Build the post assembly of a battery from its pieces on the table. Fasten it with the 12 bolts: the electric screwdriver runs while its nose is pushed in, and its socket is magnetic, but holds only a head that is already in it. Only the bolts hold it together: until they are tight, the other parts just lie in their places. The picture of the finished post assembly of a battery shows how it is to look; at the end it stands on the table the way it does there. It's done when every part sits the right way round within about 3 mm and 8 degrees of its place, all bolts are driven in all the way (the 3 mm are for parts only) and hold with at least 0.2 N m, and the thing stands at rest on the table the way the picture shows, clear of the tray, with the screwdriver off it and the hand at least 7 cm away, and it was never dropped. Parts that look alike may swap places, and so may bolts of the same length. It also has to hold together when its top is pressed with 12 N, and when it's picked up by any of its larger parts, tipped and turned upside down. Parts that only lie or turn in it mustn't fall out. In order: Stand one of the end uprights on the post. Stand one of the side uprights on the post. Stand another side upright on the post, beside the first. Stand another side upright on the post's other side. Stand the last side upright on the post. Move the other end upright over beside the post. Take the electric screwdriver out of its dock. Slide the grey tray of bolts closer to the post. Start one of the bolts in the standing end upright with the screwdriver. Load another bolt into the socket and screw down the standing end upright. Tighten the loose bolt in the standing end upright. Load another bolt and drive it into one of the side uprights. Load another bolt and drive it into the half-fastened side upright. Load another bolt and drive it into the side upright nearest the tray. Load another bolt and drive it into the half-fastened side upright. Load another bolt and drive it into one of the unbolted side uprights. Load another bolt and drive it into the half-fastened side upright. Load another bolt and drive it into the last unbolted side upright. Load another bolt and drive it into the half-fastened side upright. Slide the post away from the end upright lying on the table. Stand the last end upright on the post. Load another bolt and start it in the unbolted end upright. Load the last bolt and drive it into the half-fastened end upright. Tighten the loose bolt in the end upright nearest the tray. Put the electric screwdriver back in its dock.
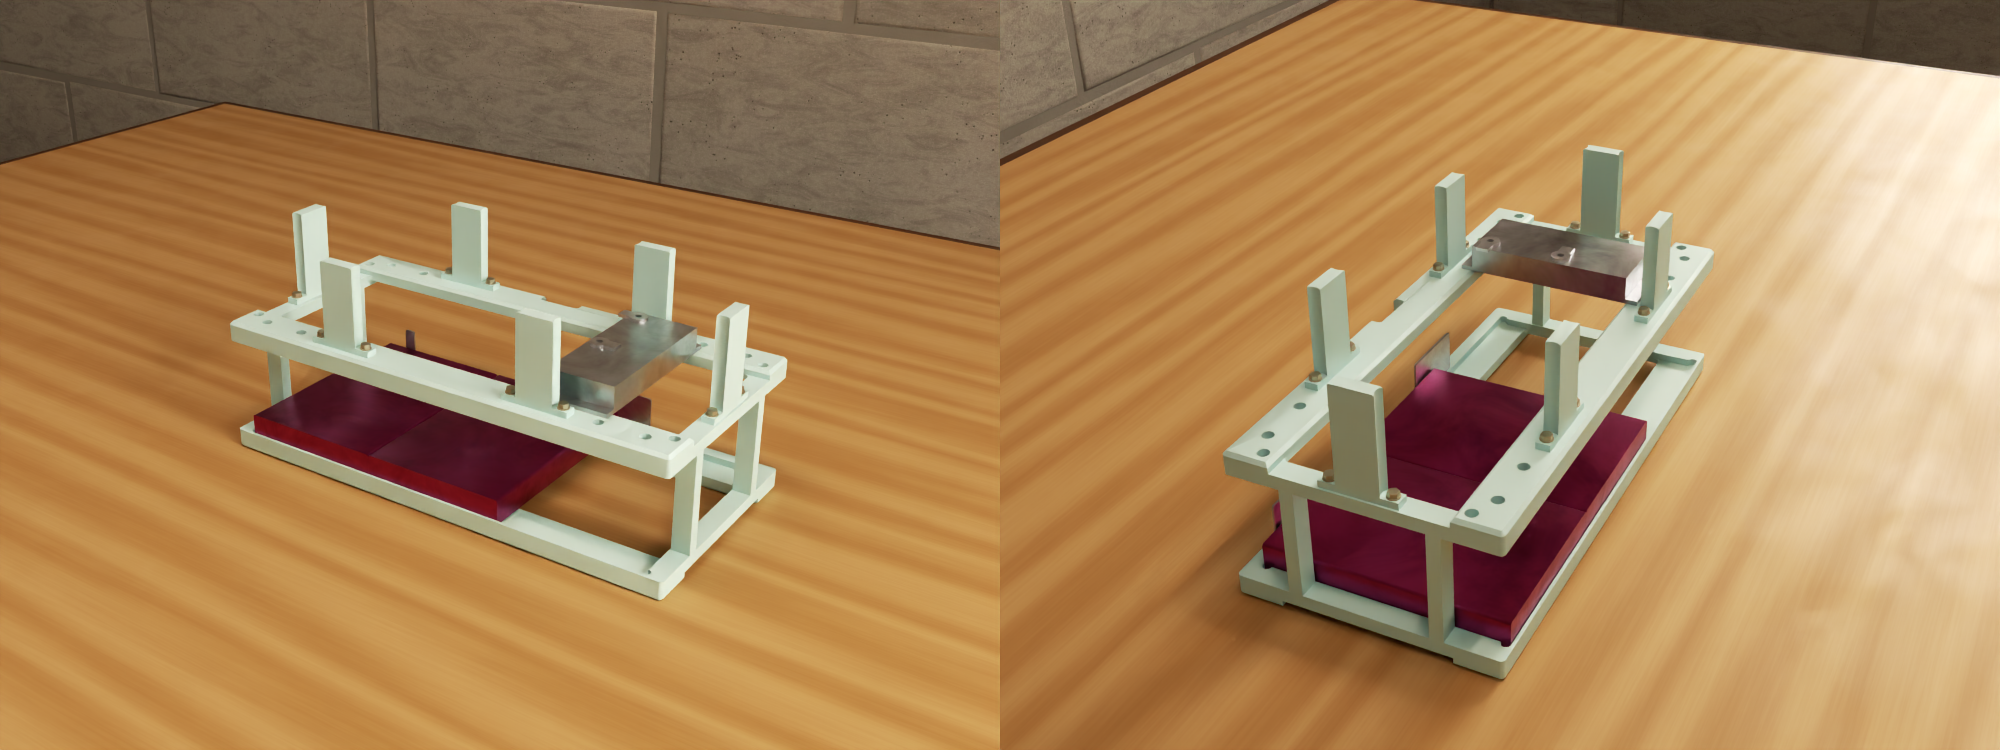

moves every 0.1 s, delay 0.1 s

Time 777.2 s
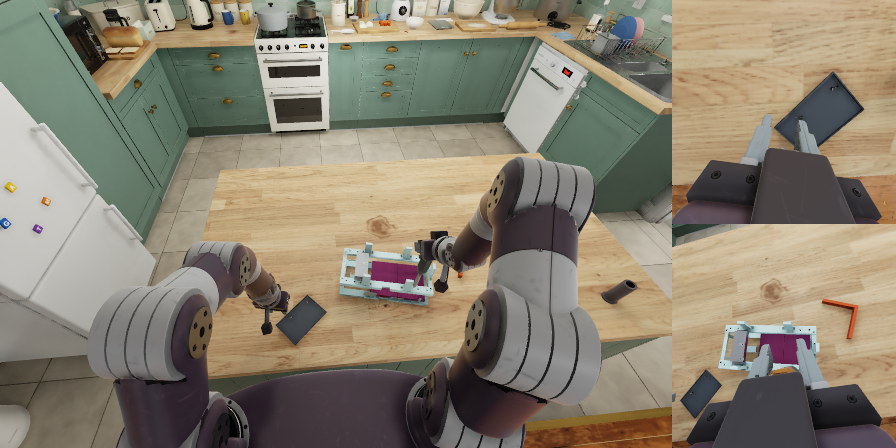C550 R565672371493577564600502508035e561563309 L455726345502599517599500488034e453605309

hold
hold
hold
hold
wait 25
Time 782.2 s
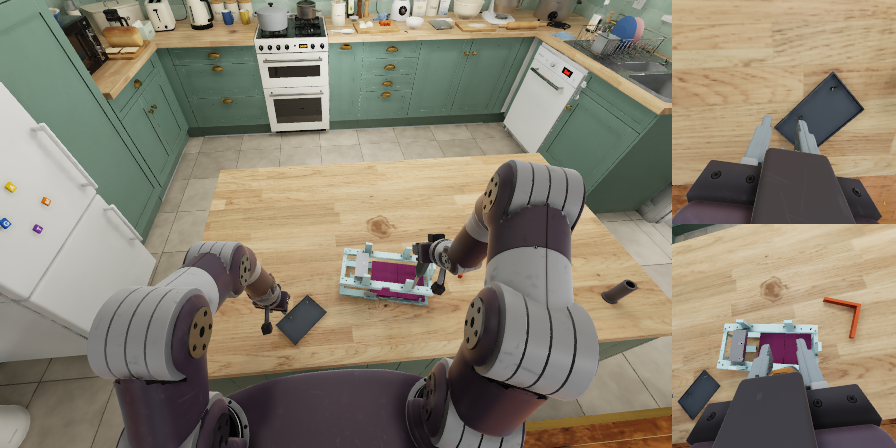C550 R564675371494577564600502508035e561566310 L455726345502599517599500488034e453605309

R499499498
R500499498
R500500498
R499500499
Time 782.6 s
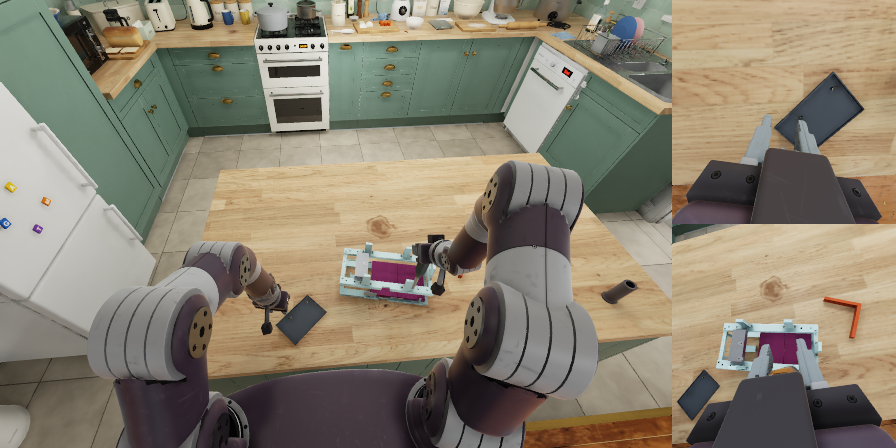C550 R564676371494577564600502508035e561566311 L455726345502599517599500488034e453605309

R499500499
R499498498
hold
hold
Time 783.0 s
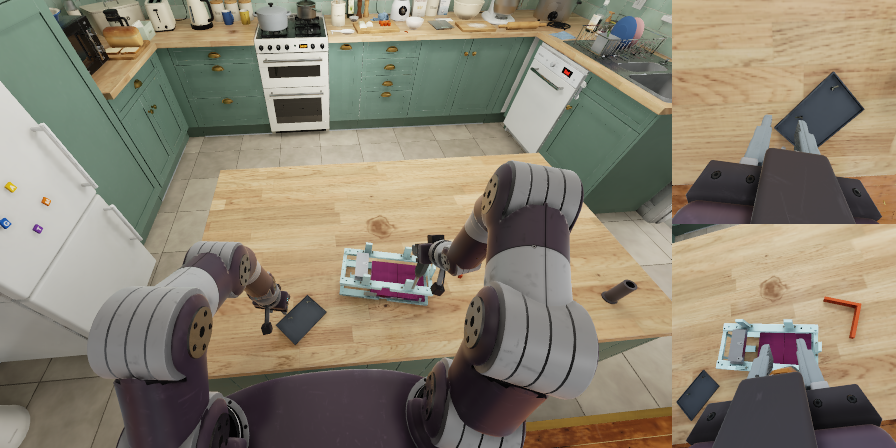C550 R564676371494576564600501508035e561566311 L455726345502599517599500488034e453605309

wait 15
R499501499
R499504499
R499506498
hold
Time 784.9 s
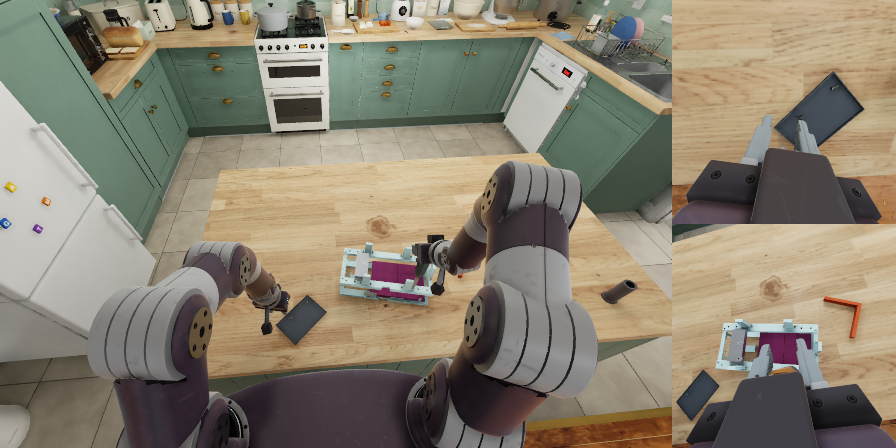C550 R564676371494577564600501508035e561567312 L455726346503599517599500488034e453605309

hold
R499503499
hold
R499503498
